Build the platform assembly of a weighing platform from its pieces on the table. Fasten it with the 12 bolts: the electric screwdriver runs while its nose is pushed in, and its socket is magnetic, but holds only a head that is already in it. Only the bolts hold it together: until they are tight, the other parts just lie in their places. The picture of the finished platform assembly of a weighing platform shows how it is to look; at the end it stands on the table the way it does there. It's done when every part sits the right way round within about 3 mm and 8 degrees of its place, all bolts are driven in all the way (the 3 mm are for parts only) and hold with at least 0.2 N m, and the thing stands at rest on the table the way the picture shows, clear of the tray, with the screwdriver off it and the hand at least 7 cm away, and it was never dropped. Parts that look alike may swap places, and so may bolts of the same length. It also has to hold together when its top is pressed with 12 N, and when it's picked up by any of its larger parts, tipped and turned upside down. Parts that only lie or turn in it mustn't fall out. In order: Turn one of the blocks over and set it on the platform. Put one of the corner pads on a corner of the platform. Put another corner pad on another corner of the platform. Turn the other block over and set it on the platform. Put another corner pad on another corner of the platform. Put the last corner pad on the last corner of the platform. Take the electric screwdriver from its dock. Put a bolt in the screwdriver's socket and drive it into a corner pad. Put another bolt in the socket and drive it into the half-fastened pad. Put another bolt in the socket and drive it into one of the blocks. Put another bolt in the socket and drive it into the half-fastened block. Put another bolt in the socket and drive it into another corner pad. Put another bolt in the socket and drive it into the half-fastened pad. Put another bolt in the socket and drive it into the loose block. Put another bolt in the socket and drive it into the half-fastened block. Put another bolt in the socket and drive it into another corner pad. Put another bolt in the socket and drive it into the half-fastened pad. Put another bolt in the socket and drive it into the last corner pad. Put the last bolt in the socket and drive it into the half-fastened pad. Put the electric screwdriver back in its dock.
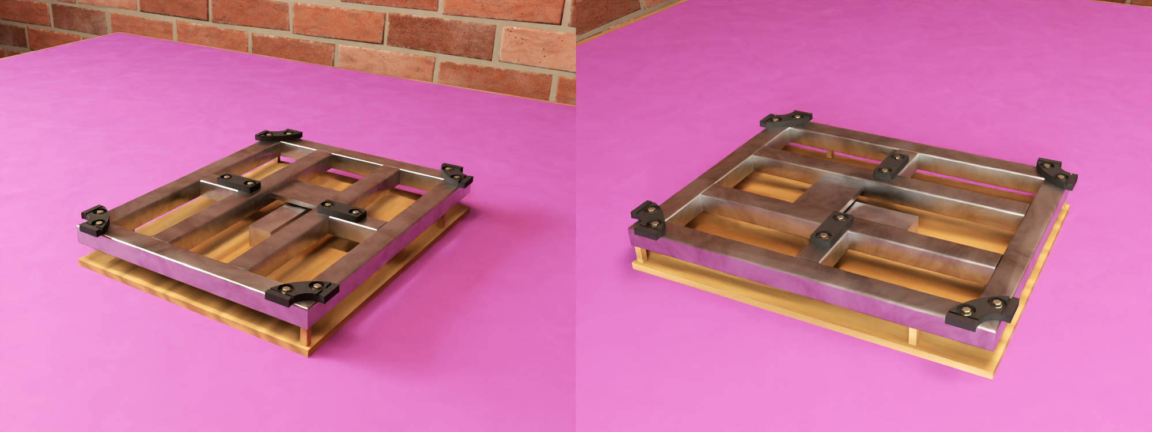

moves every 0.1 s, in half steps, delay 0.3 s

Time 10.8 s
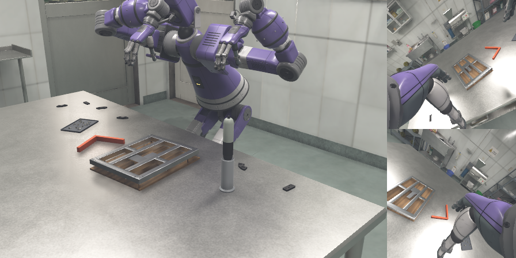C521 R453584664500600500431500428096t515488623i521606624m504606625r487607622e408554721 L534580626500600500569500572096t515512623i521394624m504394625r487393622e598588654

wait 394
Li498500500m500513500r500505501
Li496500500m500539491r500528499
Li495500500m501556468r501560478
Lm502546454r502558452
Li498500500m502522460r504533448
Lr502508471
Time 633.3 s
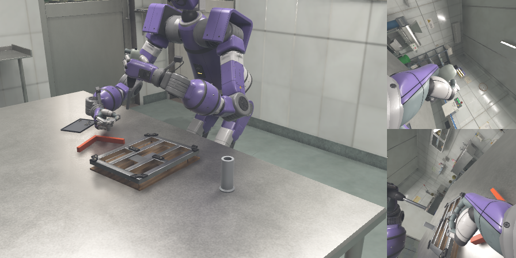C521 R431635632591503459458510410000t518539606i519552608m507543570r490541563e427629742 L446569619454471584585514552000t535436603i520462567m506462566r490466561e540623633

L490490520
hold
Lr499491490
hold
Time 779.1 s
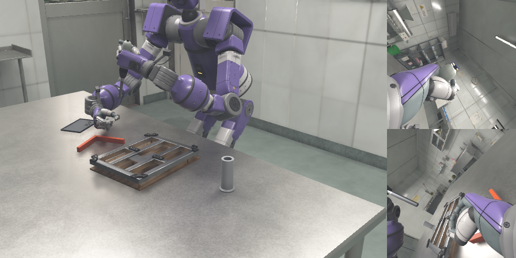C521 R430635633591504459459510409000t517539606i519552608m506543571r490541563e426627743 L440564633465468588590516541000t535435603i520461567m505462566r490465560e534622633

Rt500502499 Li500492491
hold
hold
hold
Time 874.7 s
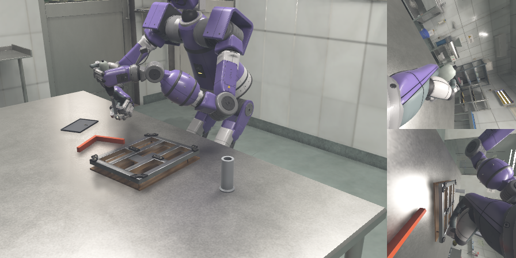C521 R430634632473558423594499466000t518540606i519553608m506544570r490541563e412616747 L413582626415485551553472580000t535435602i520461566m505462566r491465560e530622633

R500494498 Lm501492492
R500496498
R500498500502504502500
R502498500502508502500 Li501492491
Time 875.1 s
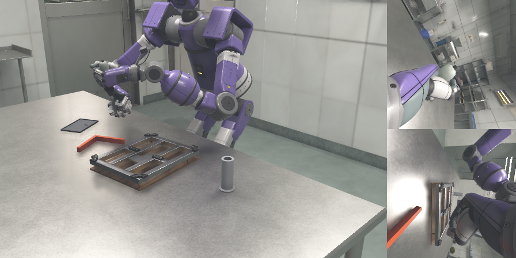C521 R430631631478557421596498472000t518540606i519553608m506544570r490541563e410614745 L413582626415485551553472580000t535435602i520461566m505462566r491465560e530622633

R502498500500512504500
R502498500500514504500
R502500500502514506500
R500500500502514506500
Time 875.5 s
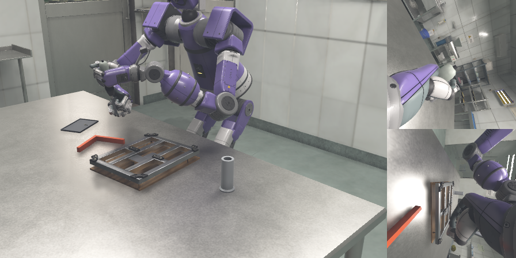C521 R429630630475558422595499469000t518540606i519553608m506544570r490541563e410614745 L413582626415486551553472580000t535435602i521461566m506462566r491465560e530622633

R500500500500510504500
R502502502 Li500492491
R502504502
R500506502
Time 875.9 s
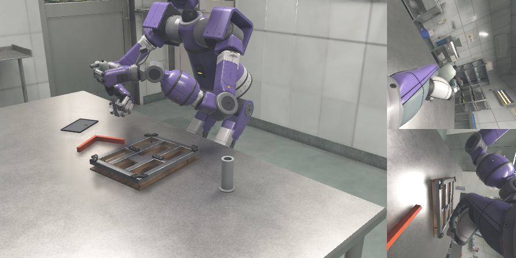C521 R429630630465557426591503459000t517540606i519553608m506544570r490541563e412616745 L413582626415486551553472580000t535435602i521461566m506462566r491465560e530622633

R500504502 Lm499491492
hold
hold
Li501492491
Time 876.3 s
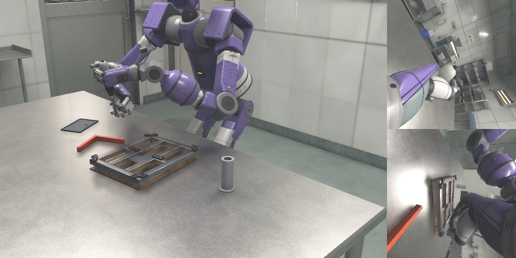C521 R429631631463557426591504458000t517540606i519553608m506544570r490541563e413617745 L413582626415486551553472580000t535435602i520461566m506462566r491465560e530622633

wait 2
Lm500491492r499491492
hold
Lm501491492
Lr499491493
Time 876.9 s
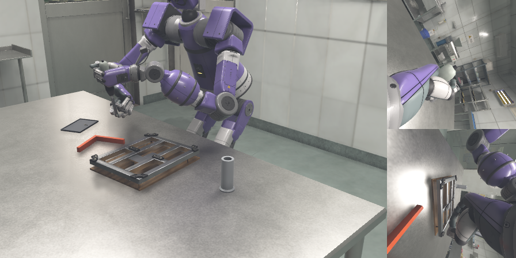C521 R429631631463557426591504458000t517540606i519553608m506544570r490541563e413617745 L413582626415485551553472580000t535435602i520461566m505462566r491465560e530622633

hold
hold
Li502492491
hold
hold
hold
Li501492491
hold
hold
Lm499491493
Rt500501500
Li500492491
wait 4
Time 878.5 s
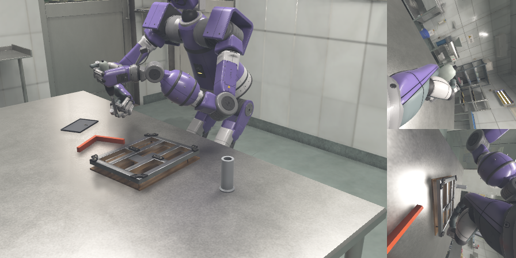C521 R429631631463557426591504458000t517540606i519553608m506544570r490541563e413617745 L413582626415486551553472580000t535435602i520461566m505462566r490465560e530622633

Lm501491492
Li501492491
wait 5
Lr499491494
hold
hold
Lm500491492
Li502492491
hold
hold
hold
Lm499491492
Li501492491
Lr500491493
hold
hold
Lr499491493
R500502500 Li500492491
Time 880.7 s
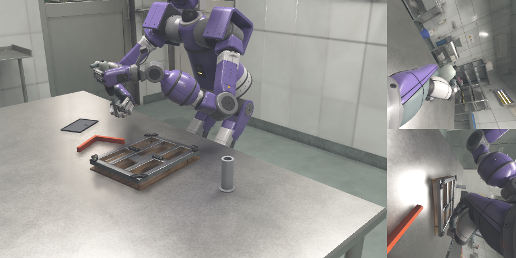C521 R429631631463557426591504458000t517540606i519553608m506544570r490541563e413617745 L413582626415486551553472580000t535435602i521461566m505462566r490465560e530622633

Rt500501500i500499500 Lm500491492
Rt500499500i500501500
Rt500498500i500502500
Rt500497500i500503500 Lm501491492
Rt500495500i499505500m500500501r500500501
Rm500500502r500500502
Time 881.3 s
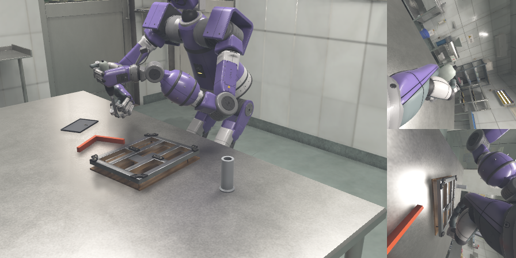C521 R429631631463557426591504458000t517540606i519553608m506544570r490541563e413617745 L413582626415486551553472580000t535435602i520461566m505462566r490465560e530622633

hold
Rm500500502r500500502
Rm500500502 Li501492491
R502496506 L500498492
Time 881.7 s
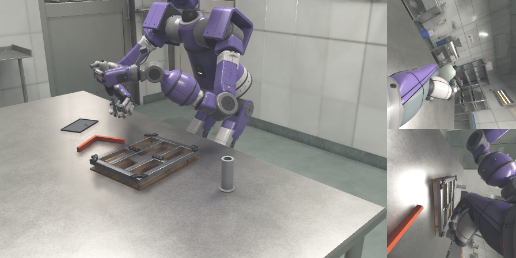C521 R429631631463557426591504458000t517536606i518558608m506544571r490541564e413617745 L413582626415485551553472580000t535435602i520461566m506462566r491465560e530622633

R508486520 L502496476
R504484536502504498500 L507494458
R491488550506510496500 L519498442498502498500i502492490e533464460
R473498558512518494500 L531502430496500498500
R459508559518528490500 L537502421494500500500
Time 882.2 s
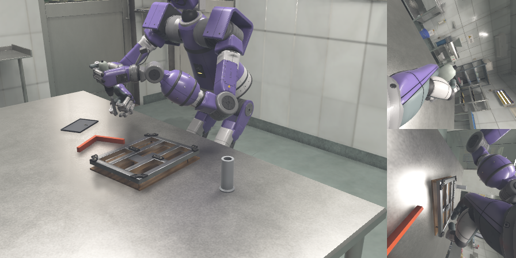C521 R430630633463557426591504458002t517535606i518559608m506543574r490541566e413617747 L413582624415485551553472580000t535435602i520461566m506462566r491465560e530621632

R449516559522536484500 L539504419492500502500m499491492
R441518555524544480500 L543506417490500502500i501492491
R439522551526548476500 L545508419488498502500
R441524549524550472500 L545504419486498502500
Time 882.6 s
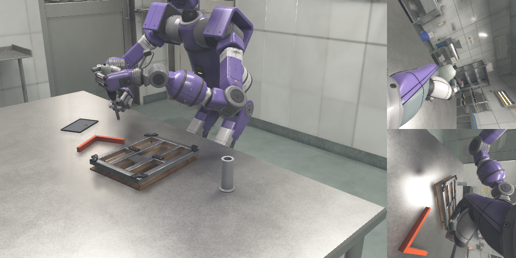C521 R425630645457565437584503447002t517535606i518559608m506543574r490541566e411615756 L419583610416487552554474580000t535435602i521461566m506462566r491465560e539613624

R441526549522550472500 L543506421484498502500
R437526549520548470500 L543506421482498504500
R437526549516548468500 L543508421482496502500
R435526551512550466500 L543508419482494502500i500492491
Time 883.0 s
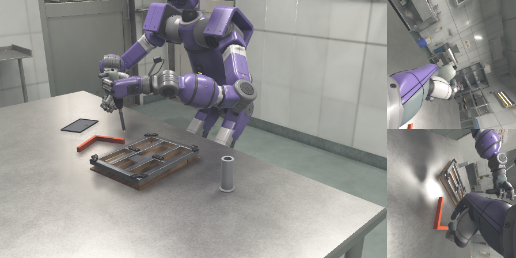C521 R413634656454580462565502424002t517535606i518559608m506543574r490541566e411614762 L427584594415488552553481583000t535435602i521461566m505462566r491465560e546608620

R437526551510550466500 L543510421482492502500
R437526551508550466500 L545514421484488502500
R445528547504544468500 L539516429488488502500m501491493
R451530543500540472500 L535522440492488500500
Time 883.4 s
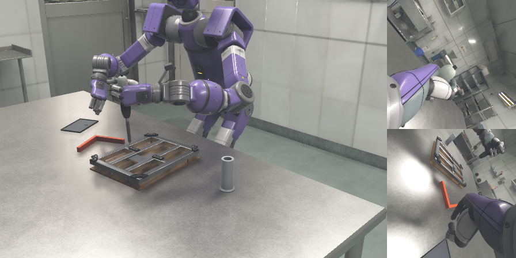C521 R399641669468594491530500404002t517535606i518559608m506543574r490541566e411613767 L437586574414493551551494586000t535435602i520461566m505462566r491465560e543609621

R456530535498534478500 L527528452496490498500
R468532526498524484500 L522534466498494498500i501492491
R480532518498514490500 L512536478498496498500
R490528508500506496500 L504532492
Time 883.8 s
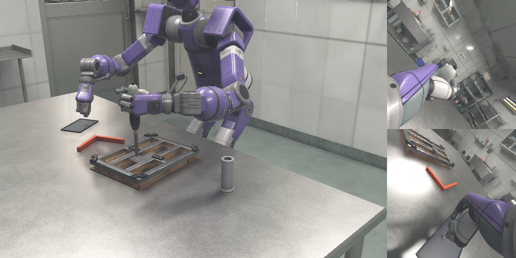C521 R388647679489599500499500400002t517535606i518559608m506543574r490541566e413612773 L445589559411495545545503589000t535435602i520461566m505462566r491465560e539609620

R496522504 L500522498r499491492
R498510500500500500500
R500502500
hold
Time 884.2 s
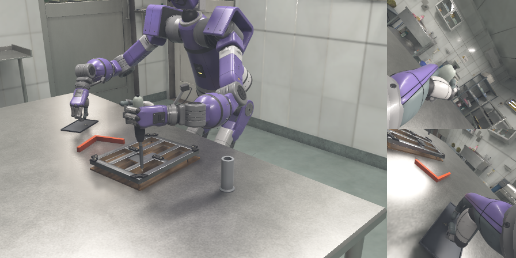C521 R383654684500600500483500401002t517535606i518559608m506543574r490541566e414613776 L449597553409496541541504591000t535435602i520461566m506462566r491465560e537609621

hold
Lm499492492
hold
L502500500r499491493
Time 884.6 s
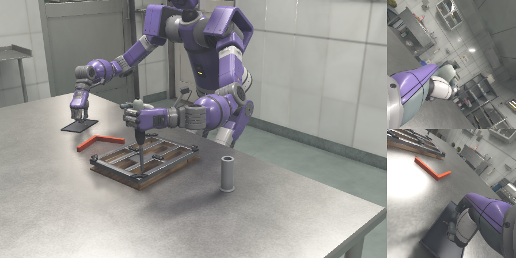C521 R382655684500600500483500401002t517535606i518559608m506543574r490541566e415613775 L449599553409496541541504591000t535435602i520461566m506462566r490465560e536609621

hold
L500500500500500500500
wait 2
Lm501491493
hold
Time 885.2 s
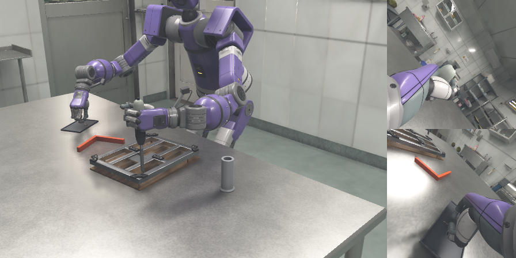C521 R382655684500600500483500401002t517535606i518559608m506543574r490541566e415613775 L449599552409496541541504591000t535435602i520461566m505462566r490465560e536610621

hold
hold
Lr499491494
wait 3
Lm500491492
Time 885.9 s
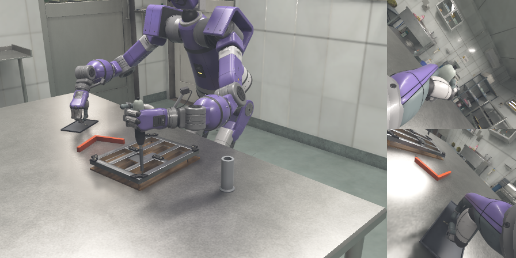C521 R382655684500600500483500401002t517535606i518559608m506543574r490541566e415613775 L449599552409495541541504591000t535435602i520461566m506462566r490465560e536610621

hold
hold
Lr499491493
hold
hold
Lm499491492
Li502492491
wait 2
Li501492491
hold
Lm500491492
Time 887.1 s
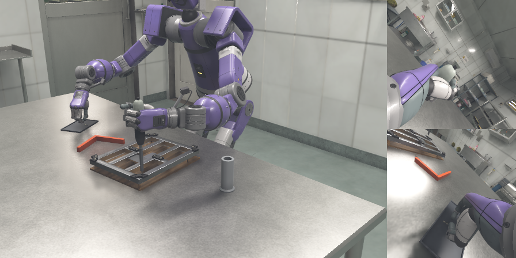C521 R382655684500600500483500401002t517535606i518559608m506543574r490541566e415613775 L449599553409495541541504591000t535435602i521461566m505462566r490465560e536610621

hold
hold
Lm501491493
hold
hold
Li500492491
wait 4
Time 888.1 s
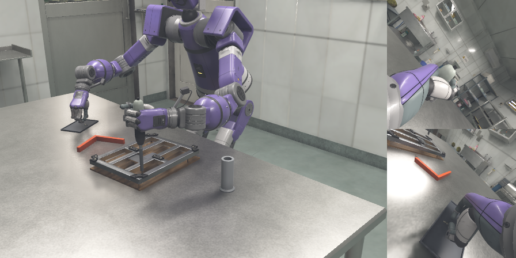C521 R382655684500600500483500401002t517535606i518559608m506543574r490541566e415613775 L449599552409495541541504591000t535435602i520461566m506462566r490465560e536610621

hold
Li501492491m500492492r500491493
R504502500
R512510498 L502502500
R516516498 L502504500m499491492
R512516500 L502504500
R504514500 L500502502r499491493
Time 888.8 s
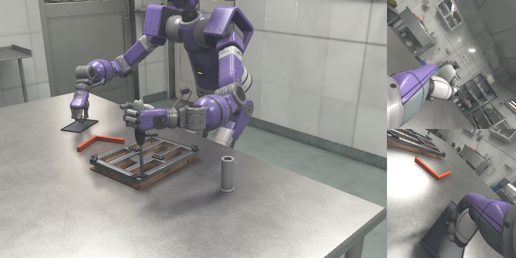C521 R383656684500600500483500401002t517535606i518559608m506543574r490541566e415613775 L449599552409496541541504591000t535435602i520461566m506462566r491465560e536610621

R500512500 L500504502
R500508500 L500504500
R500504500
Lm500491492
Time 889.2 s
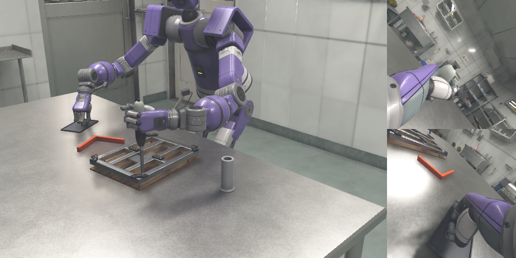C521 R385659684500600500483500401002t517535606i518559608m506543574r490541566e416615776 L449600553409496541541504591000t535435602i520461566m505462566r491465560e536610621

hold
Rt500504500i500497500
Rt500505500i500496500 Lm501491492
Ri500495500
Ri500496500
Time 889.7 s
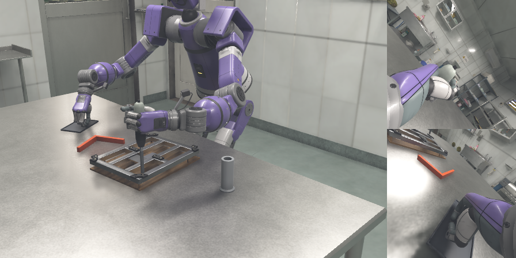C521 R385660684500600500483500401001t517535606i518559607m506543574r490541566e417615776 L450601553409495541541504591000t535435602i520461566m505462566r491465560e536610621

Rt500502500i500496500
Rt500503500
Rt500501500i500500501 Lr499491493
Rt500500499i500499499m500500499r500500499
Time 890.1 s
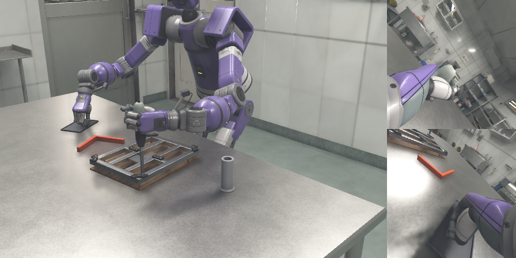C521 R385660684500600500483500401000t517539606i519554607m506543574r490541566e417615776 L449601552409495541541504591000t535435602i520461566m506462566r491465560e536610621

Rm500500498r500500498
Rt500501499i500498499m500500497 Lm500491493
Rr500500498
hold
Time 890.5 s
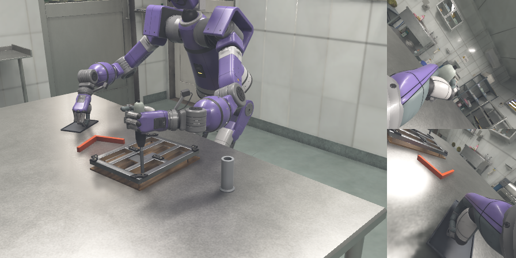C521 R385660684500600500483500401000t517540606i519553608m506543574r490541566e417615776 L450601553409495541541504591000t535435602i520461566m506462566r490465560e536610621

hold
hold
R500490500m500500499 L500502500
R500476500 L498508500m499491492
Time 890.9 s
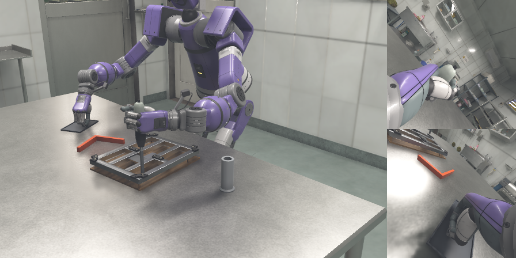C521 R385660684500600500483500401000t517540606i519553607m506543571r490541563e417615776 L449601553409495541541504591000t535435602i520461566m506462566r490465560e536610621

R504456494500496504500 L496512502
R514440486502488510500 L496514502
R530438470502476518500 L498514502
R543448451500464524500
R555460439498456530500
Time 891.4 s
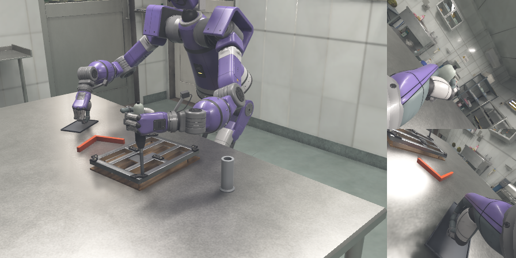C521 R385655683499600500484500401000t517540606i519553608m506544570r490541563e415614776 L449602553409496541541504591000t535435602i520461566m505462566r490465560e535610622

R561470435496452532500 Lm500491492
R565482435492450532500
R563488437490452532500 Li502492491
R563490435486450532500 L500510500
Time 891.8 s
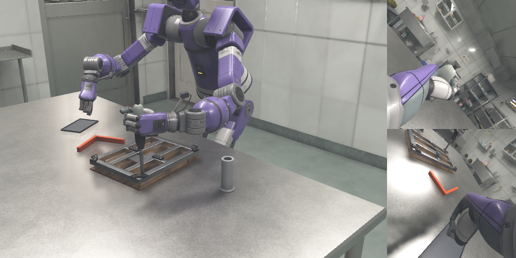C521 R393643674482598498509500400000t517540606i519553608m506543570r490541563e411612769 L449603553409497541541505591000t535435602i520461566m505462566r490465560e535610622

R563490435482450530500
R561490435480450528500 Li501492491m500491493
R561492435476450528500
R557492439474450526500
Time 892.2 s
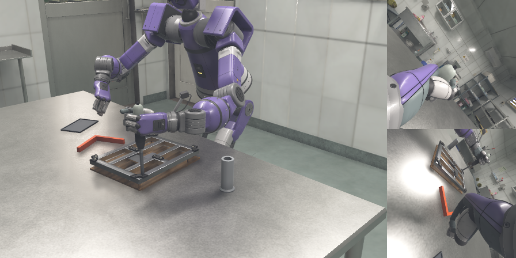C521 R406640659462590481544500410000t517540606i519553608m506543570r490541563e411615760 L449603553409497541541505591000t535435602i521461566m505462566r490465560e535610622

R551494445474450522500
R541494451472454518500 Li500492491
R535496460474460512500 L500510500
R528498468480468508500
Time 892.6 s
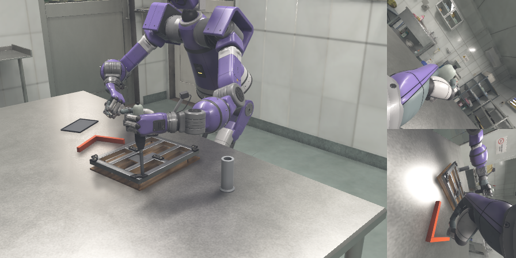C521 R418637646456578455571500430000t517540606i519553608m506543570r490541563e412617753 L449603553409497541541505591000t535435602i521461566m505462566r490465560e535610622

R522498474488480506500 Lm501491492
R514498482494490502500
R506498492496496500500
hold
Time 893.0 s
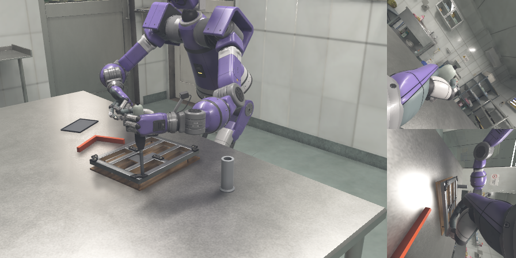C521 R428635634467560427591500458000t517540606i519553608m506543570r490541563e411615749 L449603553409497541541505591000t535435602i520461566m505462566r490465560e535610622

hold
Lm500491492r498491493
L500510500
hold
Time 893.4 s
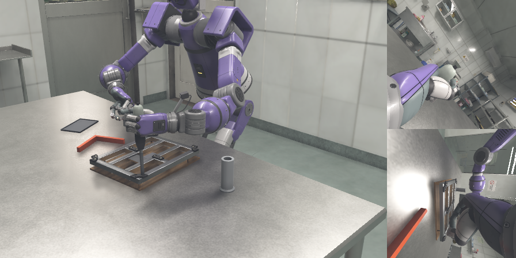C521 R430635632470557424593499463000t517540606i519553608m506543570r490541563e411615748 L449603553409497541541505591000t535435602i520461566m506462566r490465560e535610622

Lm499491492
Lr499491493
hold
hold
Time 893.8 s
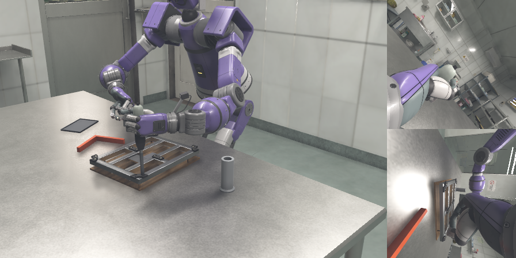C521 R430635632470557424593499463000t517540606i519553608m506543570r490541563e411615748 L449603553409497541541505591000t535435602i520461566m506462566r490465560e535610622

Li501492491
L500510500r500491493
hold
hold
